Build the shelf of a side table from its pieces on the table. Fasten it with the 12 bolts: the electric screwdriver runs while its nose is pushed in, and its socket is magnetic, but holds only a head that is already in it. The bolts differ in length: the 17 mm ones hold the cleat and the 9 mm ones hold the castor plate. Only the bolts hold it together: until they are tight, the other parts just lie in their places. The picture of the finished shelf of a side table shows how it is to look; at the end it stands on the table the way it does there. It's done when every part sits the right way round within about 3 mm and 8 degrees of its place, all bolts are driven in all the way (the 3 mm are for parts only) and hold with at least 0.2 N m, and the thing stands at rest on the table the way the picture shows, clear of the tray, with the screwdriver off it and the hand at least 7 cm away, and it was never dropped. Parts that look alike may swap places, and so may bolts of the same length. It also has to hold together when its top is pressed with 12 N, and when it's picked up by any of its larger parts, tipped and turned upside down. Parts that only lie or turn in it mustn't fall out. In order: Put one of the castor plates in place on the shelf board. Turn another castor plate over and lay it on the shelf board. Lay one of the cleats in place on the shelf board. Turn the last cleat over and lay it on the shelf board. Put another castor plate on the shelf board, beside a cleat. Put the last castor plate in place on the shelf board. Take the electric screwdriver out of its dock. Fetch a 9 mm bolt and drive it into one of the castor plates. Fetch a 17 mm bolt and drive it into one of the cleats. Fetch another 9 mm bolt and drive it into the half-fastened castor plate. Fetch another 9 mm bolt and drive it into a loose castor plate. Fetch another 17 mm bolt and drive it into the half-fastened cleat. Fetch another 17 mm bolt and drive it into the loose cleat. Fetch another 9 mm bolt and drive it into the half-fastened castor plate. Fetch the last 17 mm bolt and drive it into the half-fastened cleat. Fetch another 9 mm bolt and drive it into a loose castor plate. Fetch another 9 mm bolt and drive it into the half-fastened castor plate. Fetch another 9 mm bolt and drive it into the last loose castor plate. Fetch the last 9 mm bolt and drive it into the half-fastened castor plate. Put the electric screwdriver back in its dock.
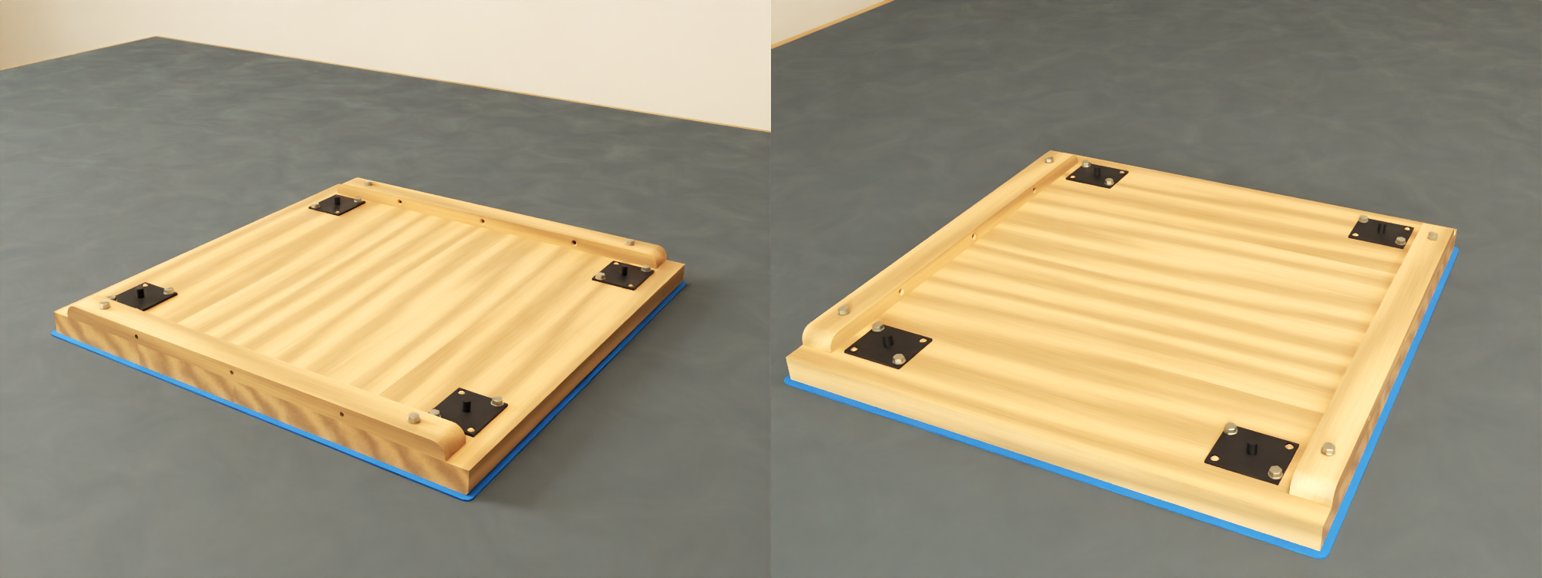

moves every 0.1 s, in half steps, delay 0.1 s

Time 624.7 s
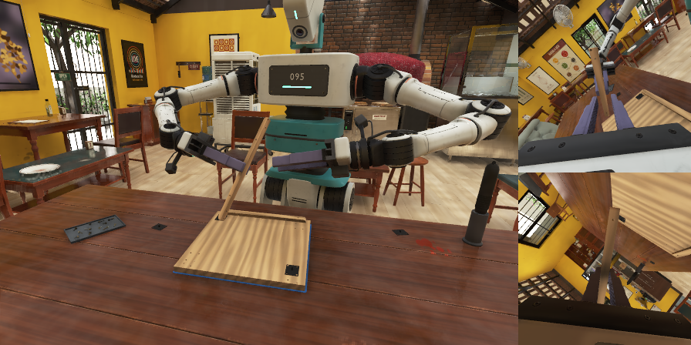C518 R490555420584521451534550580019e411518527 L510549422408521532538549578032e637521431

R538500485500492502500 L537500491500490500500 B489499564
R531500490500492500500 L531500494500492500500 B488499569
R525500493 L526498497500494500500 B487499572
R515500495500498500500 L516500499 B487499571
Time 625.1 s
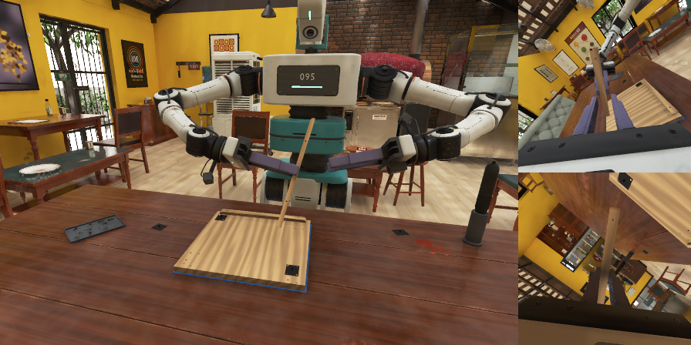C518 R523555414594522475511550586019e420518498 L543549421402521506515549586032e662519462

B488499567
R492500501500502500500 L492500499500502500500 B489500560
R482500501500504500500 L481500497500504500500 B491500551
R471500499500506500500 L473500497500506500500 B493500540
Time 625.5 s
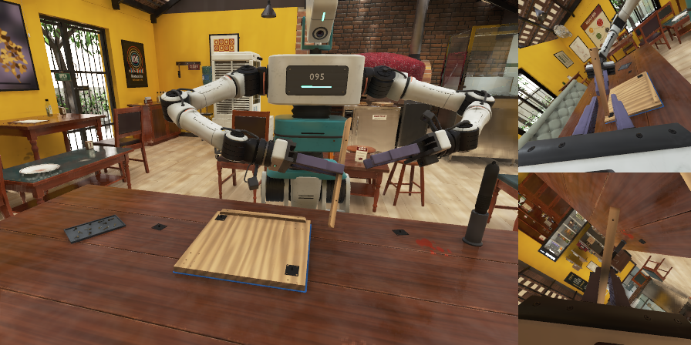C518 R549555418597522494494550586019e432519477 L566549428403521486498550587032e676518494

R461500499500508500500 L464500494500508500500e484508466 B496500527
R455500498500510498500 L456500492500510500500 B498500512
R453500498500510498500 L454500490500512500500
R457500500500510500500 L460500493500510500500
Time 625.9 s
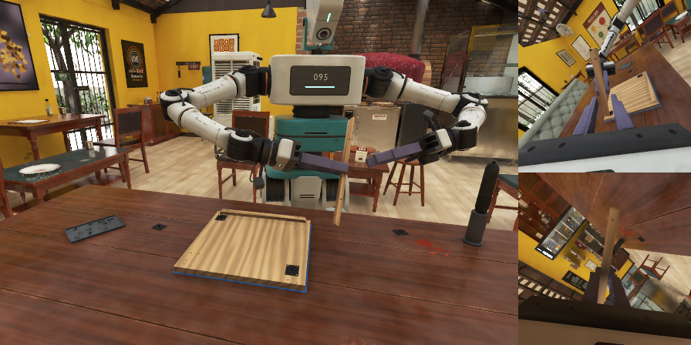C518 R549555419598521494494550586019e433518475 L566549430403520486498550587032e677520501

R474500501 L475500496500506500500
R490500502
R498500500500500500500 L500502500
hold
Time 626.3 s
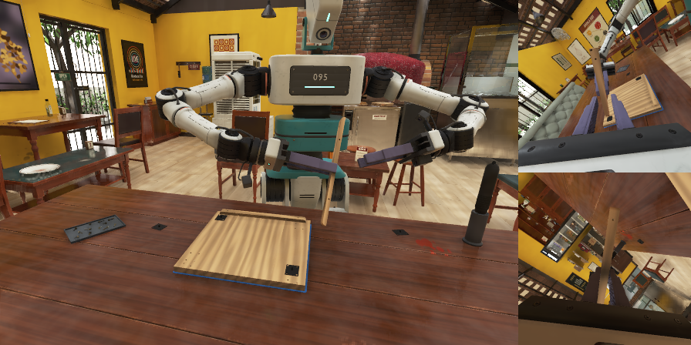C518 R543555419597522491497550586019e428517480 L561549429403520490502550587032e673522495

L498500500
hold
hold
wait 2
L502502500500500498488
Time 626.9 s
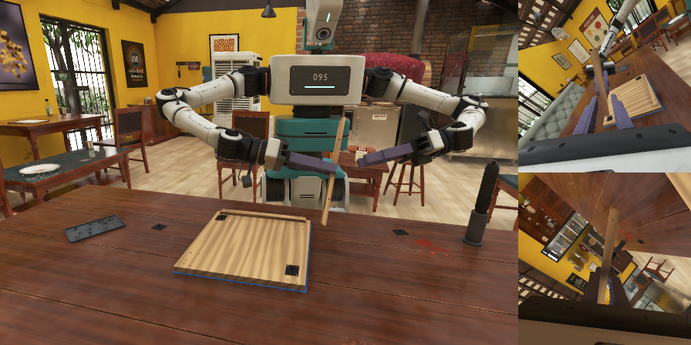C518 R543555419597522491497550586019e428517480 L561549429403520490501550587032e673522495

R493504495493498505500 L509512503505498493500
R486510490486494511500 L520524509509498484500
R479518484475490519500 L533542514513496469500
R472528479462486527500 L544560519519494456500
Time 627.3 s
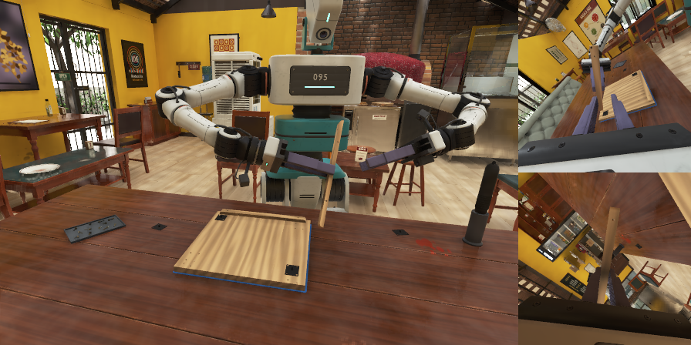C518 R541556417596527492491557582019e428516479 L564553430405530490505545589026e674520496

R460534471453482533500 L559574522525492447500
R452538468450478537500 L572584526527488438500
R449538466448472540500 L580584526527486434500
R447538467448468540500 L586582525526482432500
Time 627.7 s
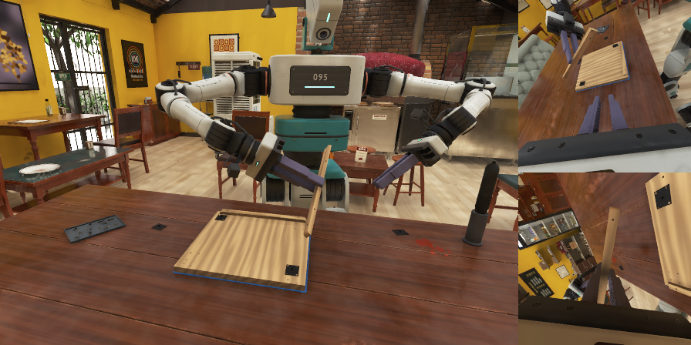C518 R532562410588548492463576553019e429511477 L578570436427568492512524596020e677509496

R447536465452466539500 L588582527524480433500
R447536467456462538500 L586578527521480433500e478478459
R447536467458458538500 L578574527517480438500
R450536468460456538500 L569568522512482445500
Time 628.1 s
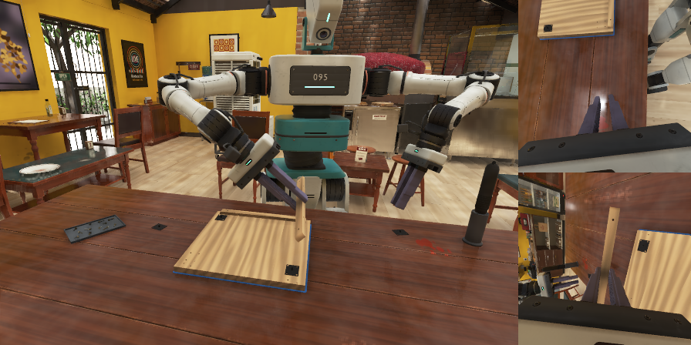C518 R521569402572569494431572509019e433507473 L598587442469595498504503600020e674503490

R450536468462454537500 L552556517509488458500
R447536467464450537500 L535540512505492473500
R445536467470448538500 L519526507503496485500
R443534468474446537500 L507516503501498494500
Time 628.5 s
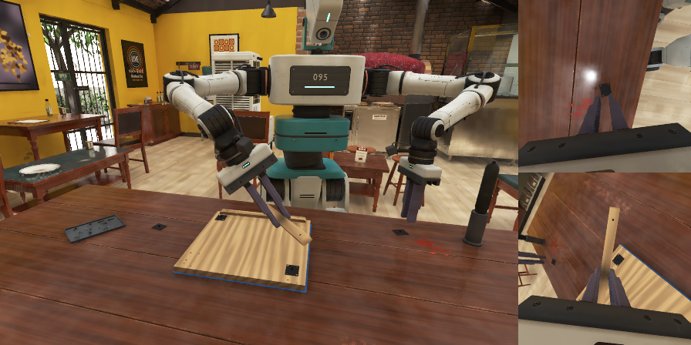C518 R511577396552585496420547463019e438505467 L608598445496600502495497600020e669504482

R441534466476444537500e541488470
R441534466480442536500
R443532466484440535500 L500500500
R447534465488440535500
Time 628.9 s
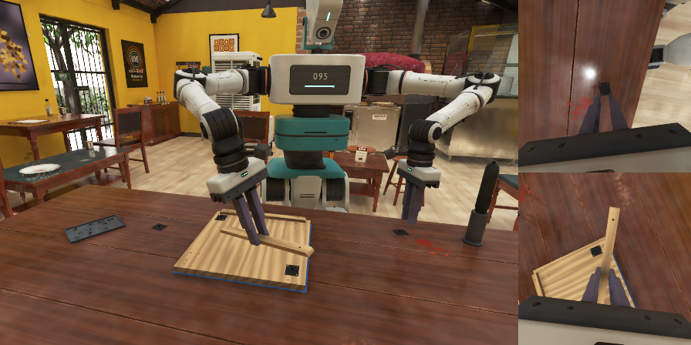C518 R499584389528596498437517424019e448503460 L608600445497600503494497600020e668504481

R451534466492444532500
R456536471495450529500
R466534480496462521500
R477530486497474515500
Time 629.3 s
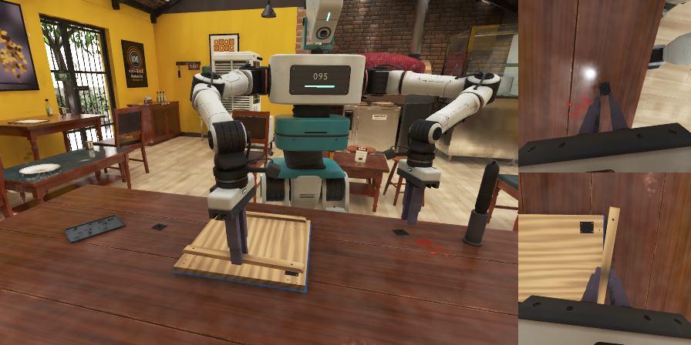C518 R489593384506600500471502404019e461506455 L608600445497600503494497600020e668504481

R488524492497486509500
R498518498
R500510500
hold
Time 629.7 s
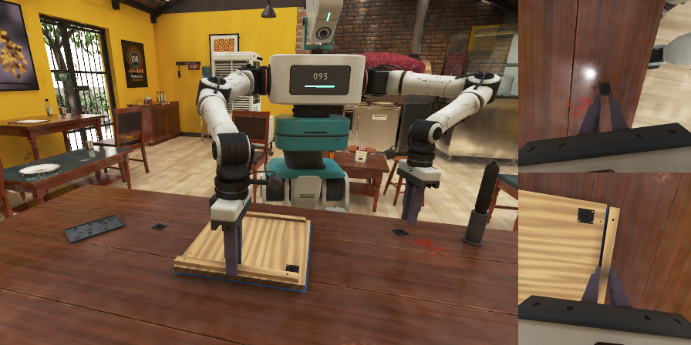C518 R487598383500600499479499402019e465509454 L608600445497600503494497600020e668504481

hold
hold
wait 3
R501500504
R502504510
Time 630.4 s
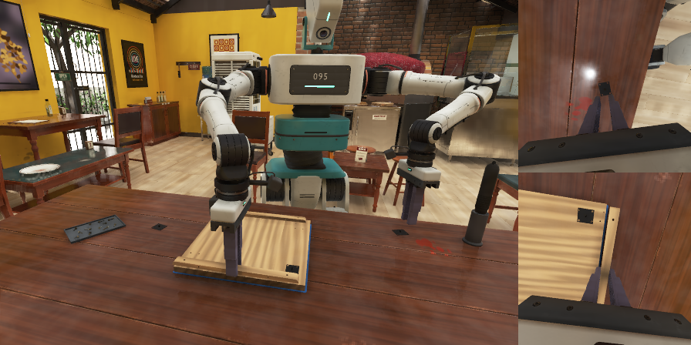C518 R487598383500600499479499402019e465509454 L608600445497600503494497600020e668504481

R503508518
R505512528
R505514530
R506516521
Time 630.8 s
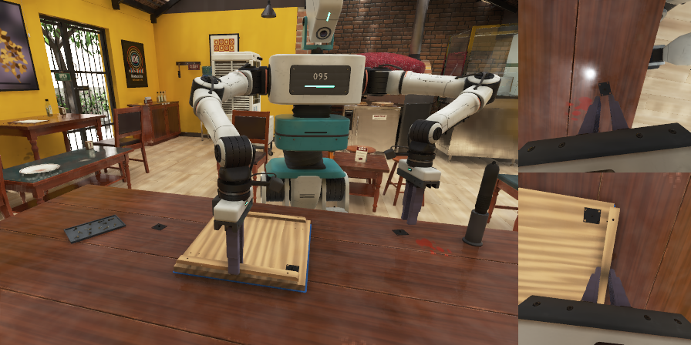C518 R488600388500600499479499402019e460509455 L608600445497600503494497600020e668504481

R502516512
R499516504502498500500
R500514500
R500510500500500500500
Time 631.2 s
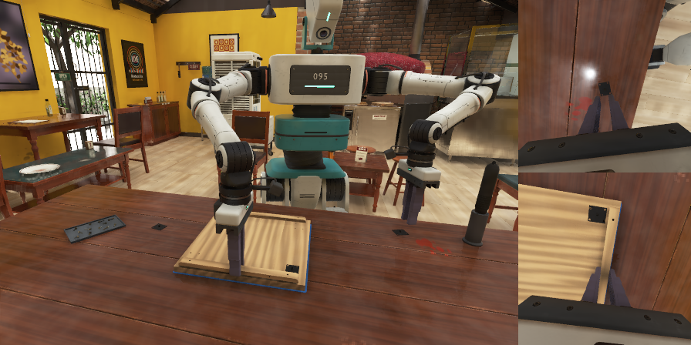C518 R488604390501600500480500402019e458510456 L608600445497600503494497600020e668504481

R498508500
hold
hold
hold
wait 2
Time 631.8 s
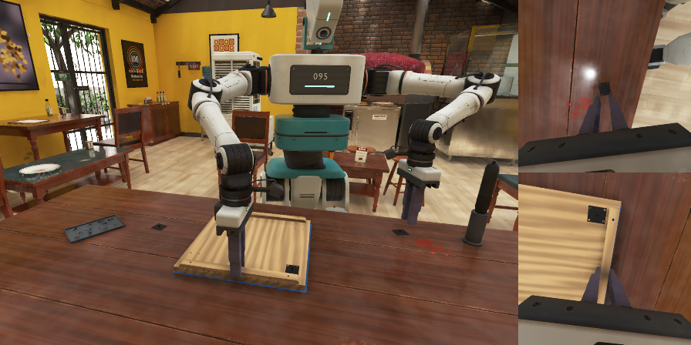C518 R489604390501600499480500402019e459511456 L608600445497600503494497600020e668504481

R496502501
R496500501
hold
R496502501
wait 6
R496500499
hold
hold
R495502497
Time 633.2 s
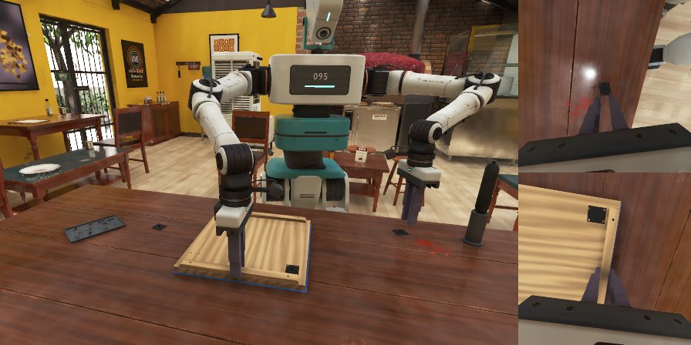C518 R488604390501600500480500402019e459511456 L608600445497600503494497600020e668504481

hold
R495504497
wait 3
R495504497498500500514
R495504497498500500508
hold
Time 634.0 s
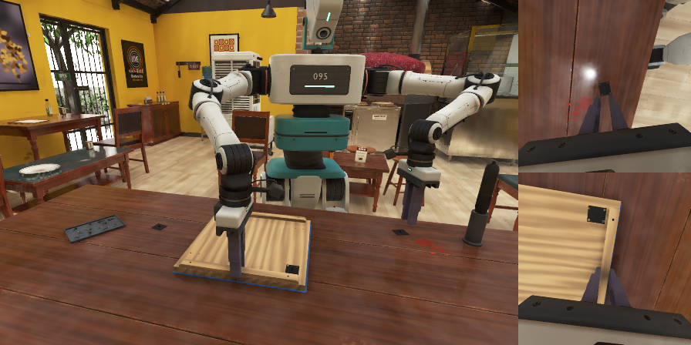C518 R488604390501600500480500402019e459511456 L608600445497600503494497600020e668504481

R500502500500500500500
hold
R500502500
hold
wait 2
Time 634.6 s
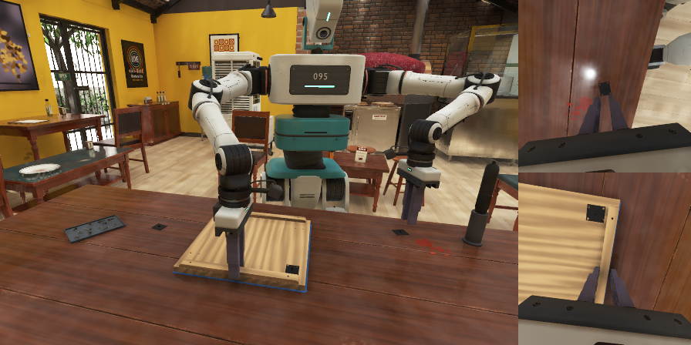C518 R488604390501600499479500402027e459511456 L608600445497600503494497600020e668504481

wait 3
R500500500
R500496500
R500490500
R498478500
R495470505500502500493
R482470515
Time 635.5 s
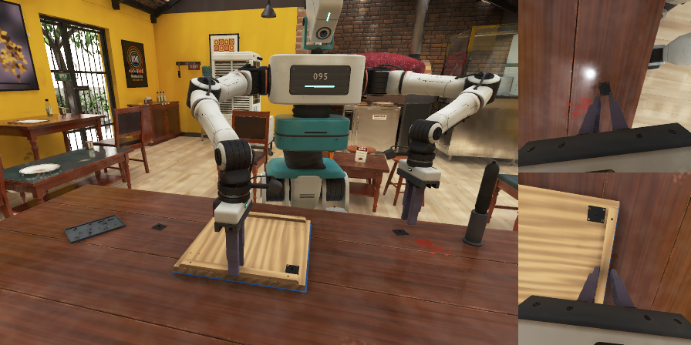C518 R488601390501600499479499402027e458509456 L608600445497600503494497600020e668504481

R468472528500502500500
R455482543500504500500
R442492553502506500500
R434500561502508500500e431482547
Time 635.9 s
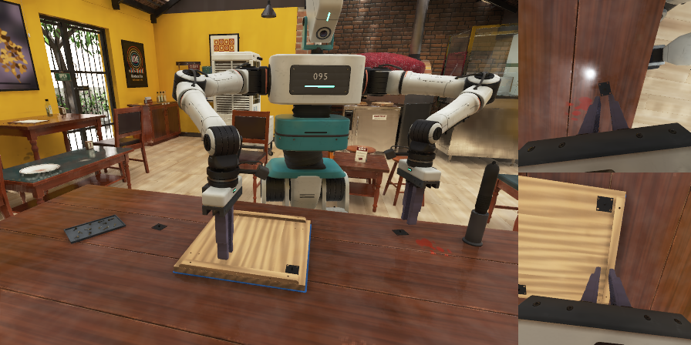C518 R480596397500600499477499403020e447504461 L608600445497600503494497600020e668504481

R430500563502508500500
R430500565502508500500
R433500567502508500500
R433498567502506500500
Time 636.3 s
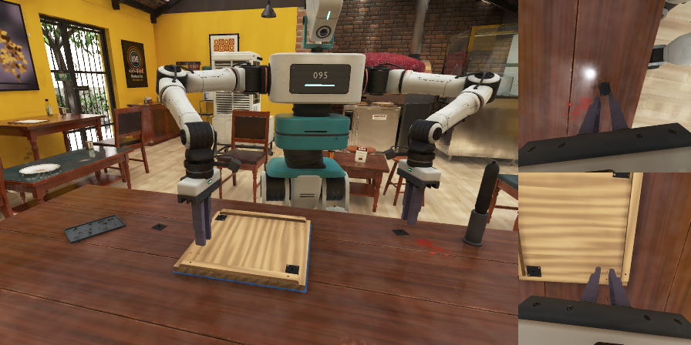C518 R464596411500600499471499404020e432501473 L608600445497600503494497600020e668504481

R429500570502506500500
R429500568502508500500
R430498561500508500500
R431498559500506500500
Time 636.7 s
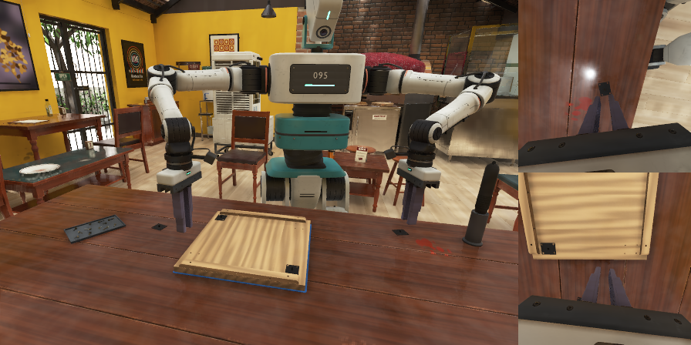C518 R448596426501600499465499406020e419500489 L608600445497600503494497600020e668504481

R430500561502506500500
R428502564502508500500
R430502563502508500500
R437504558502506502500
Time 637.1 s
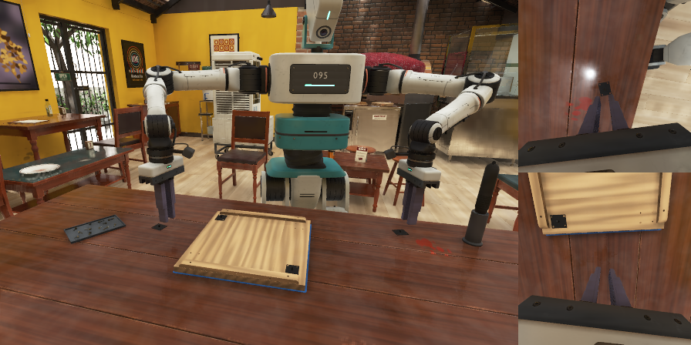C518 R432596440501600499460499408020e412500506 L608600445497600503494497600020e668504481

R444508553500506502500e490510559
R457512542500506500500
R469512530
R482510515
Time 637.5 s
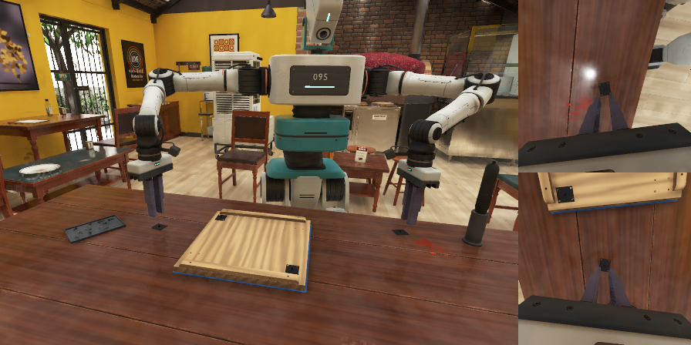C518 R421597450501600499456499410020e410502520 L608599445497600503494497600020e668504481

R493510507
R498508500
hold
R500500500
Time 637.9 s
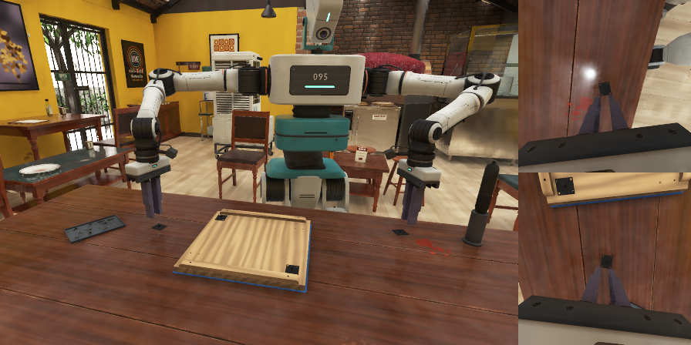C518 R420599451501600499456500410020e410502521 L608600445497600503494497600020e668504481

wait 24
R502502500
R506508497500502500500
R509514494
R511520492500502500500
